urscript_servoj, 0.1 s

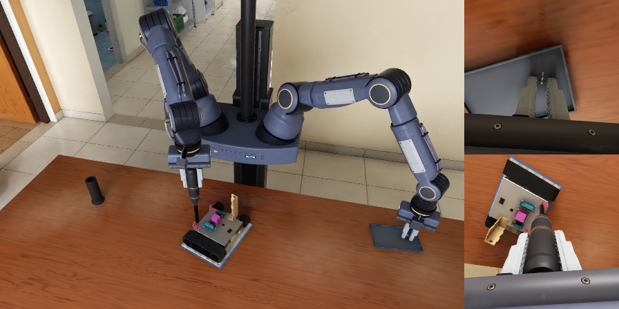R joints -26 39 -2 84 -19 66 18, 494 -46 255, 0 0 -100, 26 -97 0, 32. L joints 48 48 -16 76 2 40 -73, 335 624 15, 0 0 -100, 26 97 0, 12. Torso joints 536. Base. Camera 1143 244 915, -76 -20 -62, -24 97 -1
servoj([-0.4524, 0.6862, -0.0374, 1.4670, -0.3229, 1.1568, 0.3146]) # right
rq_move(182) # right
servoj([0.8291, 0.8322, -0.2840, 1.3277, 0.0363, 0.7030, -1.2807]) # left
rq_move(227) # left
set_torso([0.536])
set_base([0.000, 0.000, 0.0000])

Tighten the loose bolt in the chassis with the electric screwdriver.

servoj([-0.4865, 0.6916, -0.0319, 1.4594, -0.3183, 1.1704, 0.3495]) # right
rq_move(255) # right
servoj([0.8295, 0.8334, -0.2838, 1.3268, 0.0365, 0.7028, -1.2809]) # left
